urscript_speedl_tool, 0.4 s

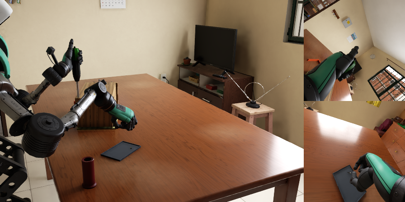R -109 490 1167, -4 96 29, 100 2 8, 0, tips 18 36 106, 18 58 108, 6 44 74, -10 40 66, -21 39 59. L -296 212 1409, 84 -22 50, 53 16 -83, 0, tips 67 -95 79, 21 -37 81, 6 -28 70, -10 -29 70, -29 -44 76. Base. Camera 582, 0 30 95, 100 0 0

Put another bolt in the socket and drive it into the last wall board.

speedl(in_tool([-0.054, 0.044, 0.134, -0.01, -0.23, -0.02]), a=5) # right
rq_move(255) # right
set_thumb([0.000, 0.000, 0.000]) # right
set_index([0.000, 0.000, 0.000]) # right
set_middle([0.000, 0.000, 0.000]) # right
set_ring([0.000, 0.000, 0.000]) # right
set_little([0.000, 0.000, 0.000]) # right
speedl(in_tool([0.000, 0.000, 0.000, 0.00, 0.00, 0.00]), a=5) # left
rq_move(255) # left
set_thumb([0.000, 0.000, 0.000]) # left
set_index([0.000, 0.000, 0.000]) # left
set_middle([0.000, 0.000, 0.000]) # left
set_ring([0.000, 0.000, 0.000]) # left
set_little([0.000, 0.000, 0.000]) # left
set_base([0.000, 0.000, 0.000])
